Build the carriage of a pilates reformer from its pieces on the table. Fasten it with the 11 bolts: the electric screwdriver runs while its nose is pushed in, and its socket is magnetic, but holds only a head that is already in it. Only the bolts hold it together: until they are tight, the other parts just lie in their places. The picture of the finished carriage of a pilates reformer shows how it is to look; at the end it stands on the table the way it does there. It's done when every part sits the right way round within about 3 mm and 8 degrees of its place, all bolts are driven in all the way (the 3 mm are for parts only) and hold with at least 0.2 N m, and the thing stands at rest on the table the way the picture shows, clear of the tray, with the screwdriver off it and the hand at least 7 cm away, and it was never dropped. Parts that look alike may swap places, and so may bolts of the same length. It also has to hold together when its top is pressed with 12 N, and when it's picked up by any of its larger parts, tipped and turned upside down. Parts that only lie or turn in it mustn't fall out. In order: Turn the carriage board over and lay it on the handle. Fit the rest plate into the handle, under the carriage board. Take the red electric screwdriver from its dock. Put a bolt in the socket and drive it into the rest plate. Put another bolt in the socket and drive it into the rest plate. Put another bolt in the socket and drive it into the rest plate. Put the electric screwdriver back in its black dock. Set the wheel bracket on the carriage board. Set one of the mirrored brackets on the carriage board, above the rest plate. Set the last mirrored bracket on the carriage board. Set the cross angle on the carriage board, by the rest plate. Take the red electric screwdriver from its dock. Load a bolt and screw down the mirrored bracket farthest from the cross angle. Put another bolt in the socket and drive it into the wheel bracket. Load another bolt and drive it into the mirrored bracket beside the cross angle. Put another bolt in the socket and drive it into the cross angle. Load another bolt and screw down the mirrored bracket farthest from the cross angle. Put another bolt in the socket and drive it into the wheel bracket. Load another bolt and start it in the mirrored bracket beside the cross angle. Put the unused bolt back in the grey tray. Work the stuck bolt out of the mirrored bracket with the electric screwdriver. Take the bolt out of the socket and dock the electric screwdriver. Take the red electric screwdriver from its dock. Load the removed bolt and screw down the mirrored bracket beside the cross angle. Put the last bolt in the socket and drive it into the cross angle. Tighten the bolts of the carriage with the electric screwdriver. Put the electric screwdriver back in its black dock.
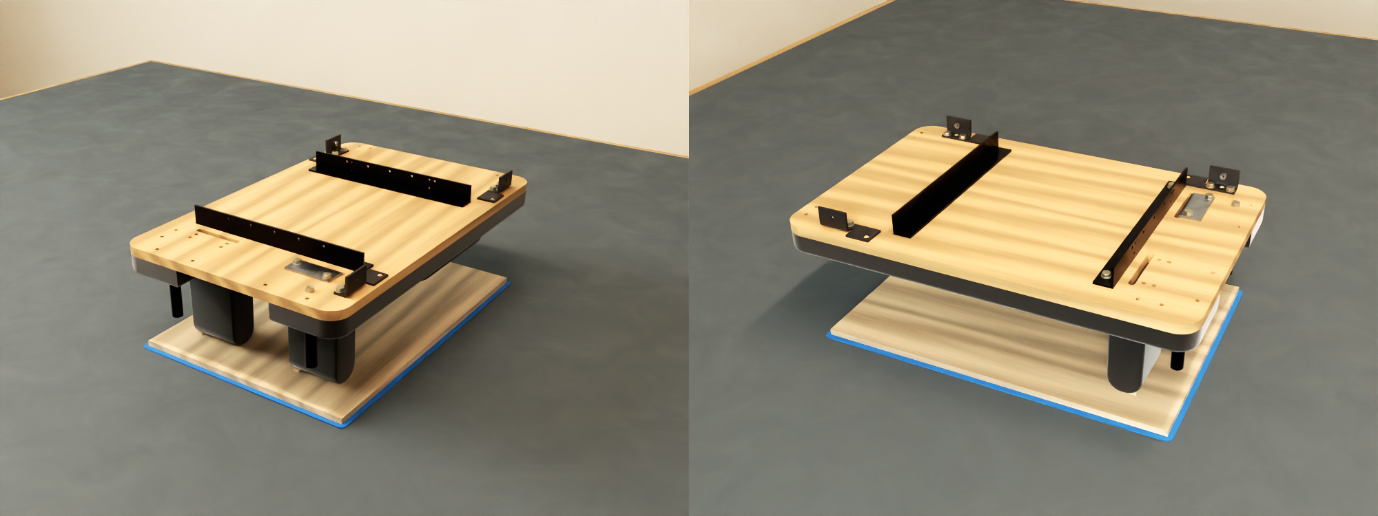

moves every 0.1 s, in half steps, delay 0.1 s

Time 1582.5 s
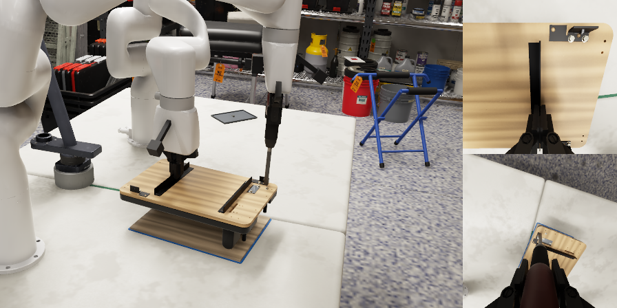C524 R526586499499600494500494400034e430520457 L473624501500600500408500538001e448515591

R497502501
R497502501
R499502502
hold
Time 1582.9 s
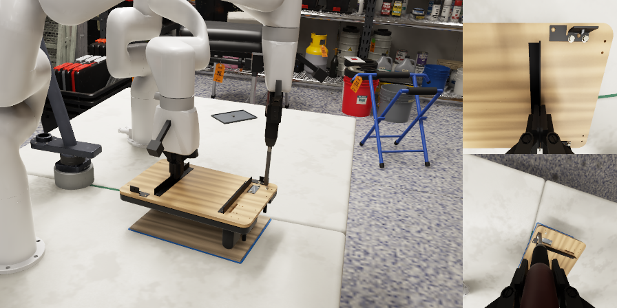C524 R526585499499600494500494400034e430520457 L473624501500600500408499538001e448515591

hold
R499502502
hold
hold
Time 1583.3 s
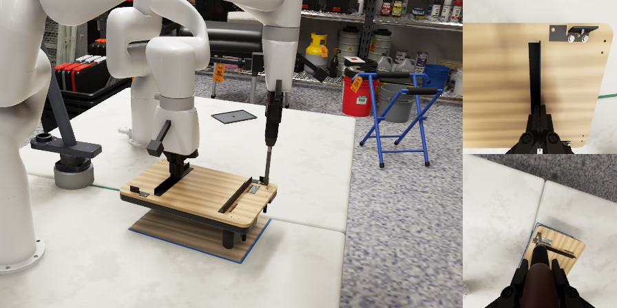C524 R526585499499600494500494400034e430520457 L473624501500600500408500538001e448515591

hold
hold
hold
hold
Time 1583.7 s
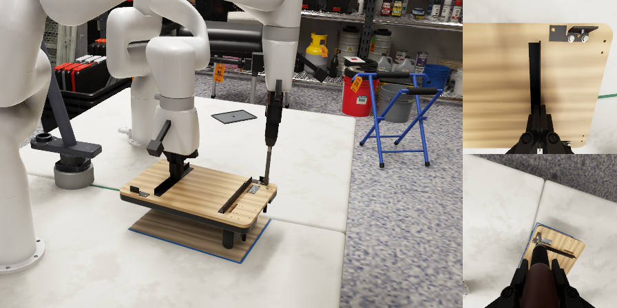C524 R526585499499600494500494400034e430520457 L473624501500600500408500538001e448515591

hold
hold
hold
hold
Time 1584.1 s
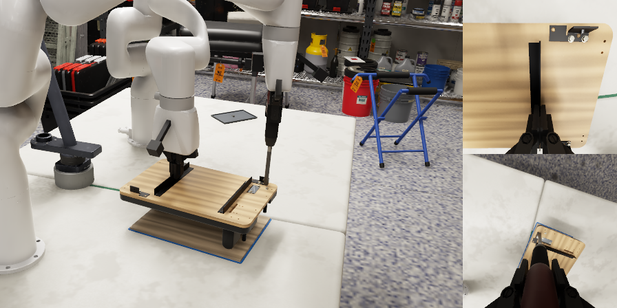C524 R526585499499600494500494400034e430520457 L473624501500600500408500538001e448515591

hold
hold
hold
hold
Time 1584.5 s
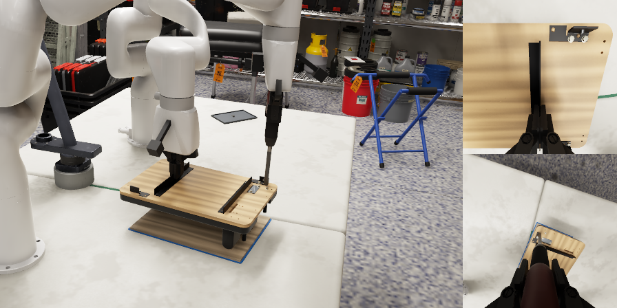C524 R525585499499600493500493400034e430520457 L473624501500600500408500538001e448515591

hold
hold
hold
hold
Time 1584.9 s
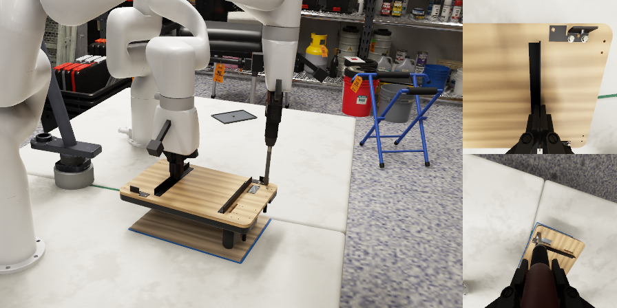C524 R525585499499600493500493400034e430520457 L473624501500600500408499538001e448515591

hold
hold
hold
hold
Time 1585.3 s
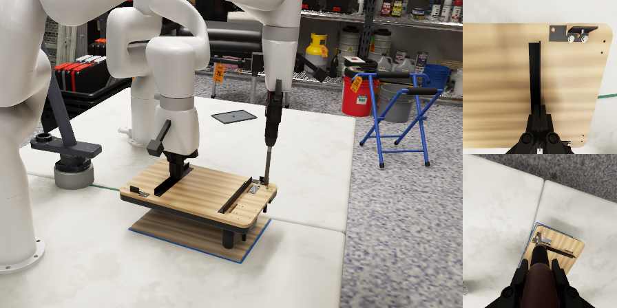C524 R525585499499600493500493400034e430520457 L473624501500600500408500538001e448515591

hold
hold
hold
hold
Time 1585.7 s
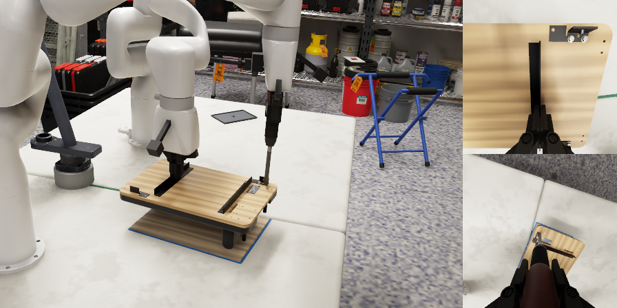C524 R525585499499600493500493400034e430520457 L473624501500600500408500538001e448515591

hold
hold
hold
hold
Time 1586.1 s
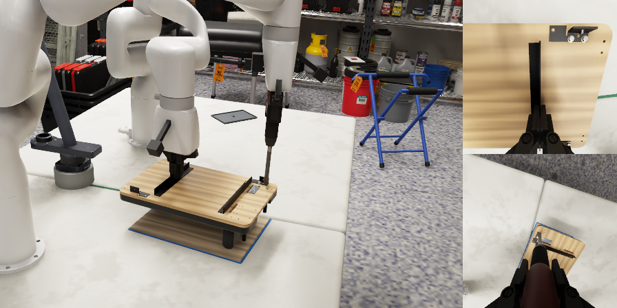C524 R525585499499600494500494400034e430520457 L473624501500600500408500538001e448515591

hold
hold
hold
hold
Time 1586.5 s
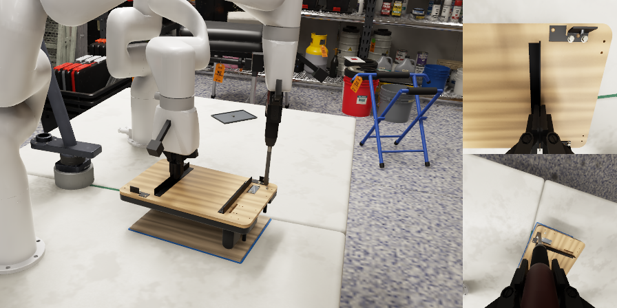C524 R525585499499600493500494400034e430520457 L473624501500600500408500538001e448515591

hold
hold
hold
hold
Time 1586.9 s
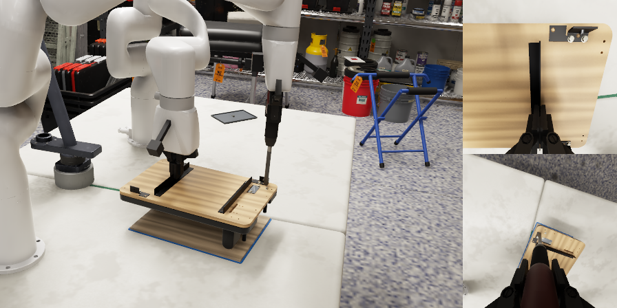C524 R525585499499600494500494400034e430520457 L473624501500600500408500538001e448515591

hold
hold
hold
hold
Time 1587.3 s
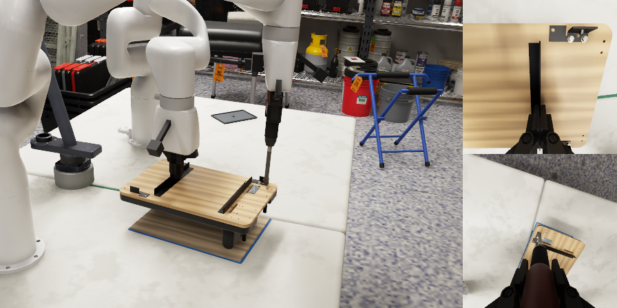C524 R525585499499600494500494400034e430520457 L473624501500600500408500538001e448515591

hold
hold
hold
hold
